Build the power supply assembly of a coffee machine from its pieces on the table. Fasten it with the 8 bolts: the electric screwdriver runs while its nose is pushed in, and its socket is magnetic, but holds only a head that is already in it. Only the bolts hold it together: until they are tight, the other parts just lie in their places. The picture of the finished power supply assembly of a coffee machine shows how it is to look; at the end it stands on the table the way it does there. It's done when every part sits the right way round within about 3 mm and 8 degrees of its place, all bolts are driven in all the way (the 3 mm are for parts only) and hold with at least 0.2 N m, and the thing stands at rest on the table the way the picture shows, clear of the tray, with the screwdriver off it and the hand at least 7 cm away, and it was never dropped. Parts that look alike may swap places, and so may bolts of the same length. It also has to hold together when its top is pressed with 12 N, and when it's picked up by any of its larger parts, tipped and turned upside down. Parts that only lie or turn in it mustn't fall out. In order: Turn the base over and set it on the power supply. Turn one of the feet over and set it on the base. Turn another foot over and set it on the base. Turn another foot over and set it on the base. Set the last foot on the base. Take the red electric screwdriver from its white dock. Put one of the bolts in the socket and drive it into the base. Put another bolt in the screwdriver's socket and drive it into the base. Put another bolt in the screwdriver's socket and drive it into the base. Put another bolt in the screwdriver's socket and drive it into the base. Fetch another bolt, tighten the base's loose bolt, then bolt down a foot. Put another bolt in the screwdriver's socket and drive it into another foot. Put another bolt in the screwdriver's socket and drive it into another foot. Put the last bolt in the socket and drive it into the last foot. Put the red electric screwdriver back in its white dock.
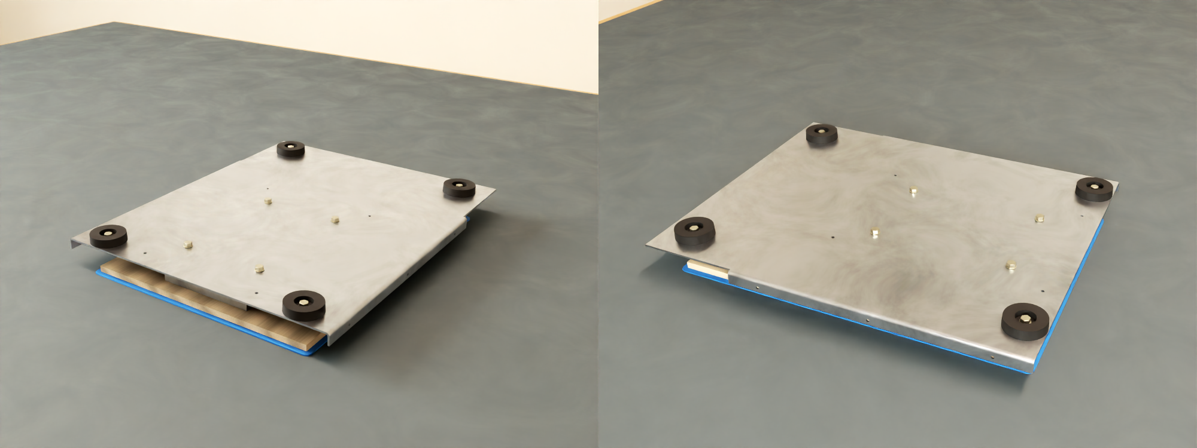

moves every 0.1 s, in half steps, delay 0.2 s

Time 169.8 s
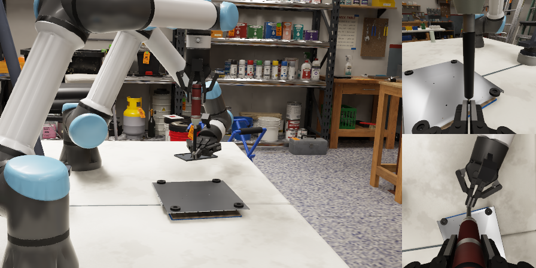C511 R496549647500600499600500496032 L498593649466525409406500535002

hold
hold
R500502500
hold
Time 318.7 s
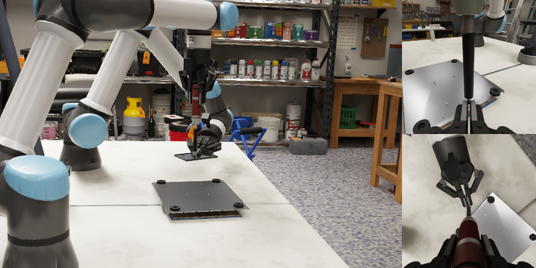C511 R497549646500600500581500441032 L498593649466526410406500535002

R497502497
R502502496
R504502499
R504502502
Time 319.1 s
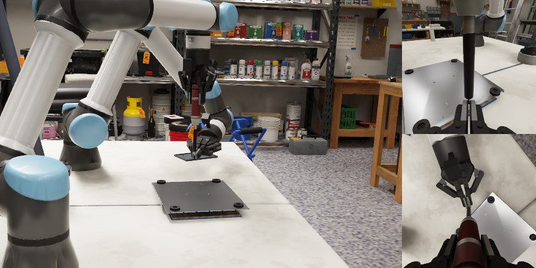C511 R496549646501600500581500441032 L498593649466526410406500535002

R503502503
R500502503
R498502504
R497502503
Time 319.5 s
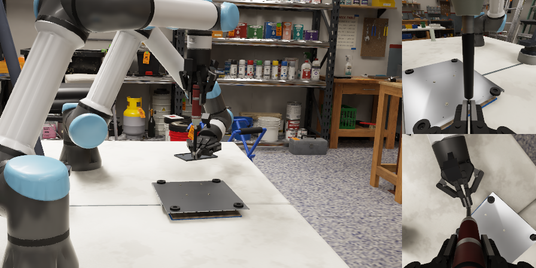C511 R497549646500600500581500441032 L498593649466526410406500535002

R497502500
R500504497
hold
hold
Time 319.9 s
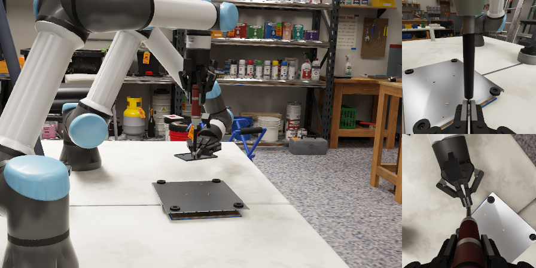C511 R497549646500600499581499441032 L498593649466526410406500535002

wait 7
R500502500
R500496500
R500494500500496500500
R500496500500488500500
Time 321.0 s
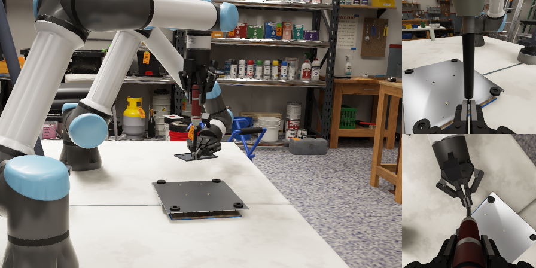C511 R497549646500600500581500442032 L498593649466527410406500535002

R500498500500484500500
hold
R500500500
hold
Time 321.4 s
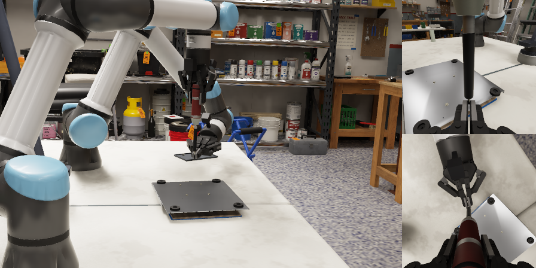C511 R497549646500600500585500448032 L498593649466526410406500535002

R502502499
hold
R503500500
R503500503
R500500503
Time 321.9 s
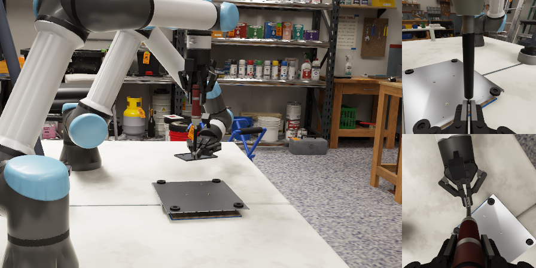C511 R497549646500600500586500448032 L498593649466526410406500535002

R497502503
R496502501
R496502498
R499500496
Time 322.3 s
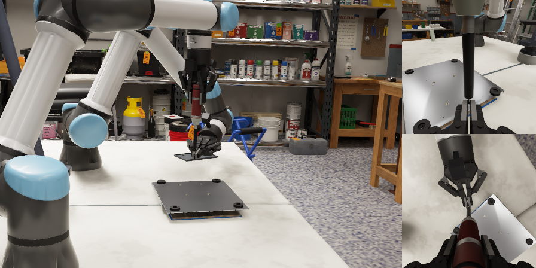C511 R497549647500600499586500448032 L498593649466526410406500535002

R502500496
hold
R501502502
hold
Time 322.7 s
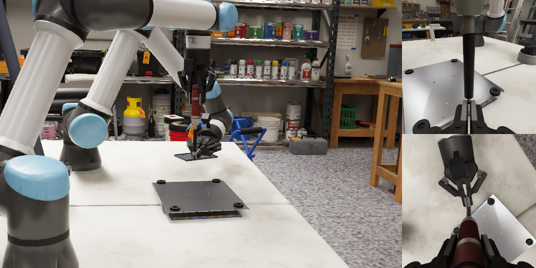C511 R497549646500600500586500448032 L498593649466526410406500535002

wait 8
R500500500
R500496500
R500496500500510500500
R500496500500528500500
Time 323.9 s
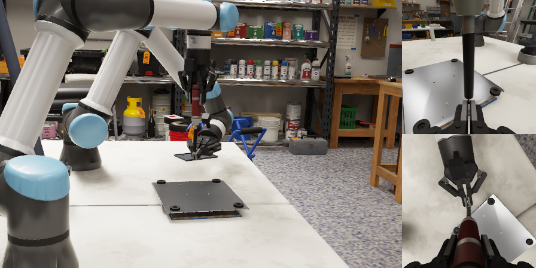C511 R497549646500600500586500448032 L498593649466526410406500535002

R500496500500530500500
R500498500500516500500
R500500500
R501502502
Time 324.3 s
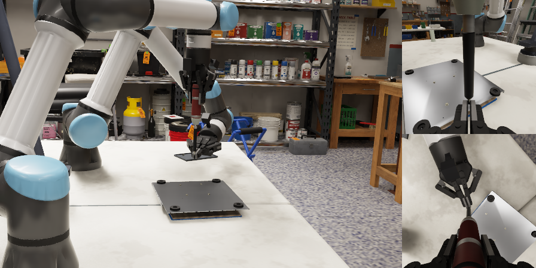C511 R497549646500600500577500436032 L498593649466526410406500535002

hold
R498500501
hold
R497498500
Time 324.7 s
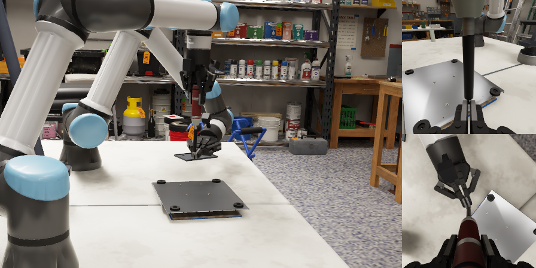C511 R497549646500600500576500435032 L498593649466526410406500535002

R497498497
R500498497501500502500
R503498497 L500500500
R504498499
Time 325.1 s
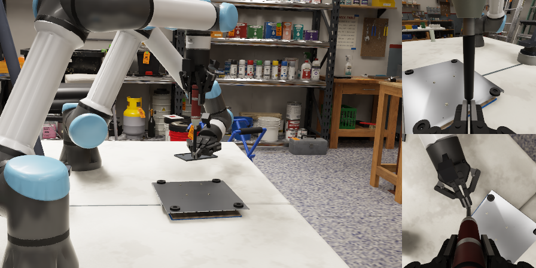C511 R496549646501600500576499435032 L498593649466526410406500535002

R503498503
R501498504
hold
R498498501
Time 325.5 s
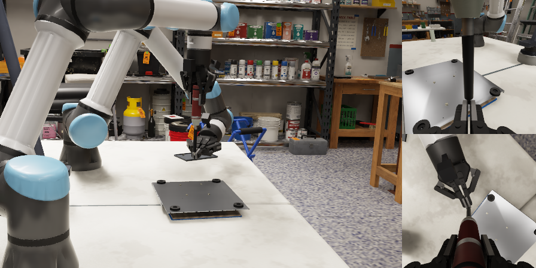C511 R497549646499600500576501435032 L498593649466526410406500535002

R499500498502500499500
hold
hold
hold
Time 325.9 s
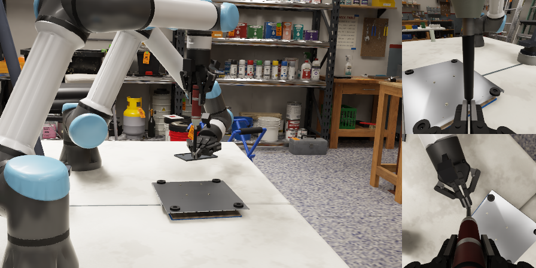C511 R497549646500600500576500435032 L498593650466526410406500535002

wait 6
L500500500500500500514
L500500500500500500506
hold
hold
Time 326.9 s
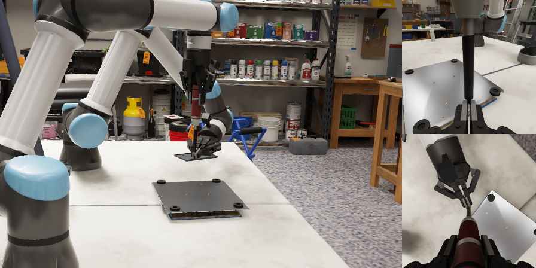C511 R497549646500600500576500435032 L498593649466526410406500535007

hold
hold
R500488500 L502498509
R503470500 L508494525
R518480490 L514490544498504491497
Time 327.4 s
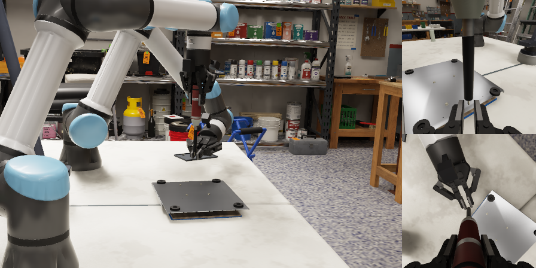C511 R497549646500600500576500435032 L498593650466526410406500535012

R544518475 L513492558498510476500
R564550466 L510496560497514463500
R568558463 L505502551496518453500
R558554469 L501506547497520447500
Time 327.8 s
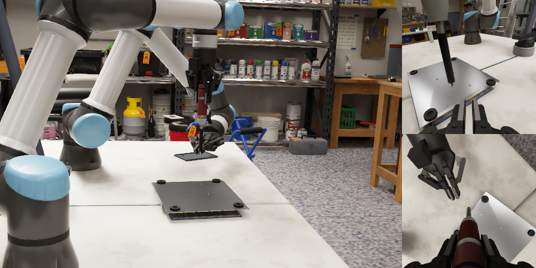C511 R503550643500600500576500435032 L500591660466529411409512539008

R541548478 L498506547498522446500
R522538489 L498504547498524446500
R507534496 L498504547498526446500
R502526499 L499506548498526449500
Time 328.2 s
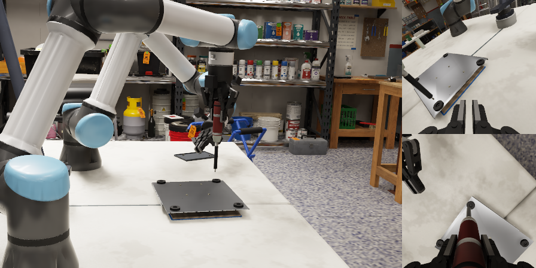C511 R514561637500600500576500434032 L500592670466540415427545551008

L499508548499528450500
L501506550501528449500
L502506548502528451500
L501506550502532451500
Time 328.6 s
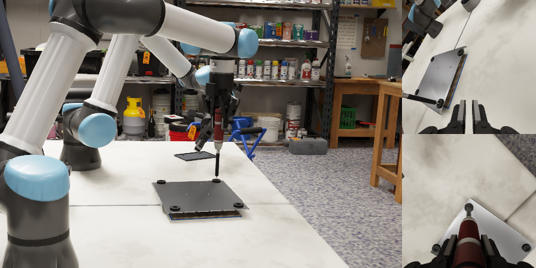C511 R515566637500600500576500435032 L500594681467552421461569561008

L498506549502534453500
L499506548503534455500
L502508551505536454500
L500506552506536455500
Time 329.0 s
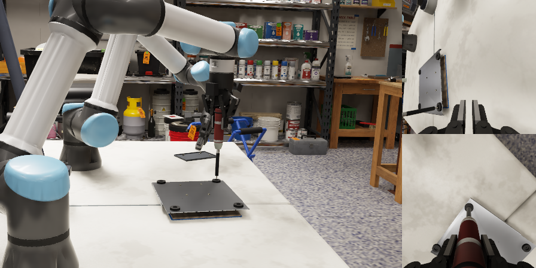C511 R515566637500600500576500435032 L500595692471563429503575566008

L499506554506538458500
L500506552507538459500
L500506552507540459500
L499506554509542461500
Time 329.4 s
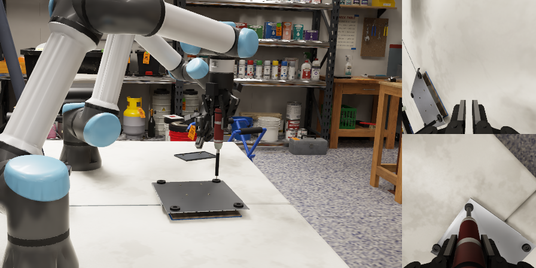C511 R515566637500600500576500435032 L501596704475575438544566561008

L499508554510544462500
L500506552511544464500
L500506555513544465500
L500506555515546469500
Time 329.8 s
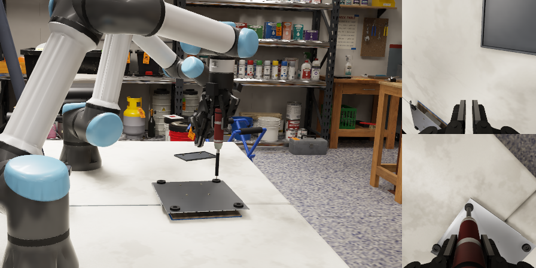C511 R515566637500600500576500435032 L501598715480584450578544544008

L500506555516548470500
L500506555516548473500
L501506557518548474500
L501506557517550477500
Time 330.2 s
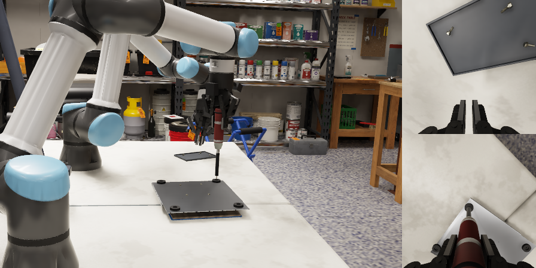C511 R515566637500600500576500435032 L501599728486593465597521516008

L501506557519550479500
L500506558520550480500
L500506558520550483500
L501512550518544487500
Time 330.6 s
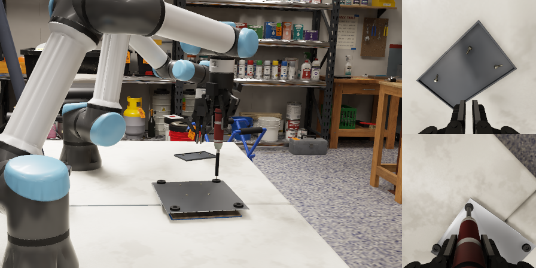C511 R515566637500600500576500435032 L501600740492598481598504480008

L499524538516534491500
L500534524510520494500
L499538508506508498500
L500528500
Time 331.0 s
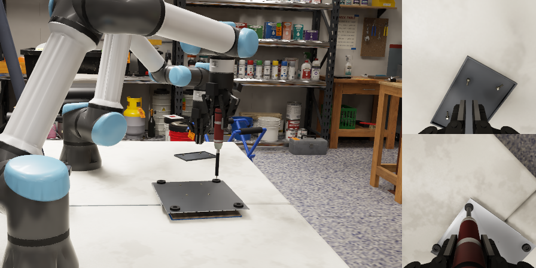C511 R515566637500600500576500435032 L501604750497600494588500452008

L502514499
L500504500
hold
hold
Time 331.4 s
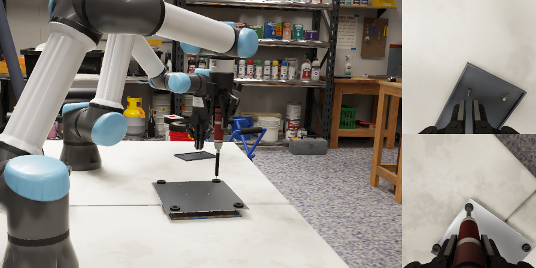C511 R515566637500600500576500435032 L501609751497600496587501450008

hold
hold
hold
hold
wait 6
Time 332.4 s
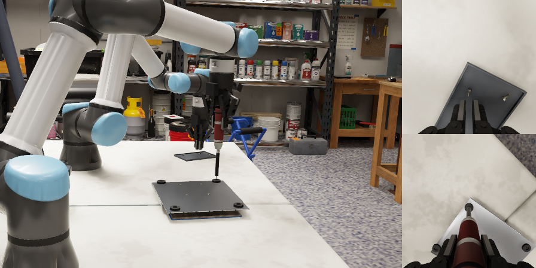C511 R515566637500600500576500435032 L501609751497600496587500450008

hold
hold
hold
hold
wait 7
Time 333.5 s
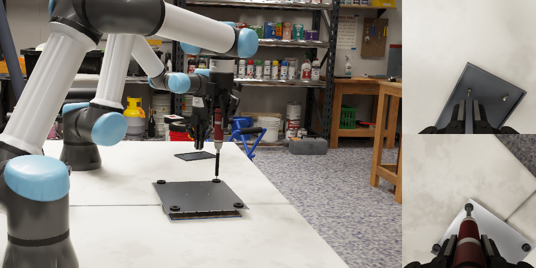C511 R515566637500600500576500435032 L501609751497600496587500450008

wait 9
R500500500 L500504500
R499504498 L499514498
R500506497 L499518498
R500506497 L502516499
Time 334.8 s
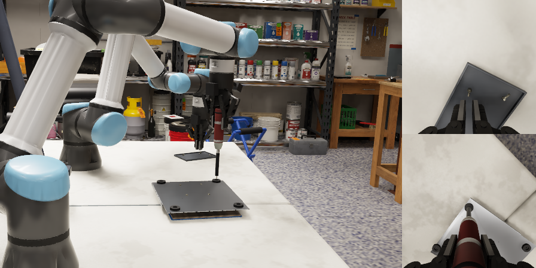C511 R515566637500600500576500435032 L501609751497600496587500450008

L502512499
R498502501 L500508500
L498506501
R500502500
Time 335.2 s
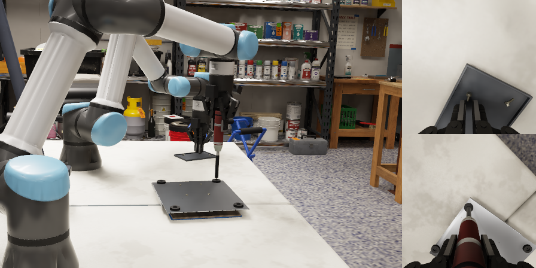C511 R515567636500600500576500435032 L501612750497600496587501450008

L500502500
hold
hold
hold
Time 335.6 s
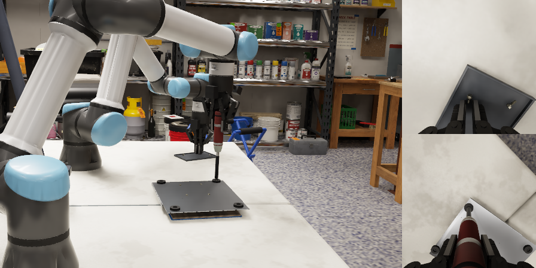C511 R515568636500600500576500435032 L501613751497600496587500450008

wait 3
L500502500
hold
hold
L500500500
hold
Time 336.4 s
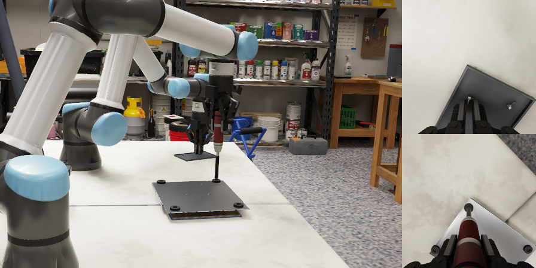C511 R515568636500600500576500435032 L501614751497600496587500450008

hold
L500500500500498500492
hold
hold
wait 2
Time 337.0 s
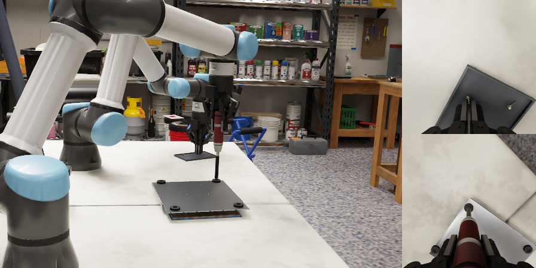C511 R515568636500600500576500435032 L501613751497600496587500451002

hold
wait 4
R500500500 L500494500
L500482500
R499502498 L500464497
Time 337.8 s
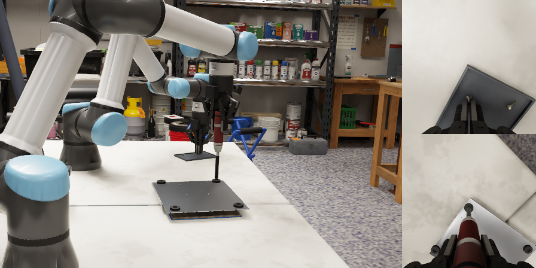C511 R515568636500600500576500435032 L501613751497600496587500451002

R499504498 L500446494497496500500
R500506500 L501446483493486504500
R498506501 L500464460485468510500
R500508500 L497482442480454514500
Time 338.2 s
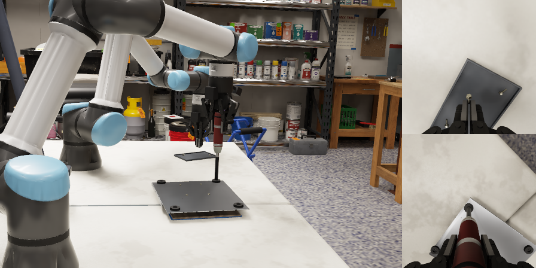C511 R515569636500600500576500435032 L501605750498600495589500454002

R500510500 L498492436479450515500
R500510500 L498494436479450518500
R500510500 L498494436479450521500
L498496436480450523500
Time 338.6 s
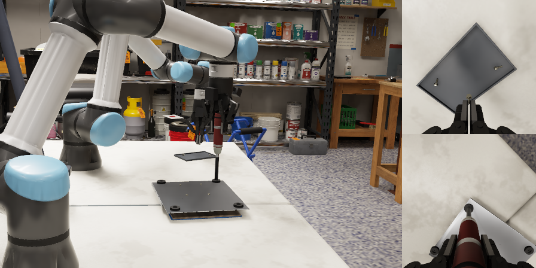C511 R515569636500600500576500435032 L500601737492598480599505485002

L498498436482452526500
L498496439484452527500
L499496440485452529500
L499496440485454531500
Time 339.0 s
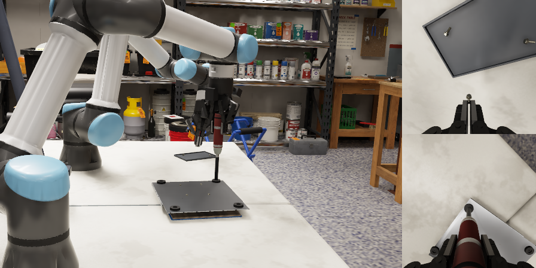C511 R515569636500600500576500435032 L500600723486592464595523520002

R500510500 L499496440486454533500
L497496442487456535500
L497496442489458536500
L499496440489458539500
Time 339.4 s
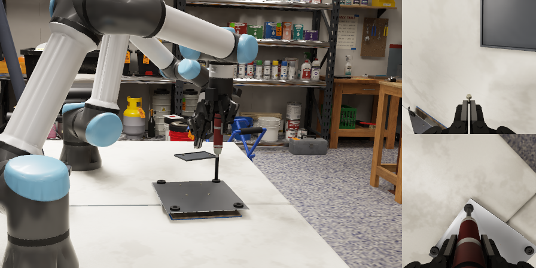C511 R515570636500600500576500435032 L499599711481584449575546547002

L500496442490458540500
L499496443491462542500
L500494445494464545500
R500510500 L500494445494464545500
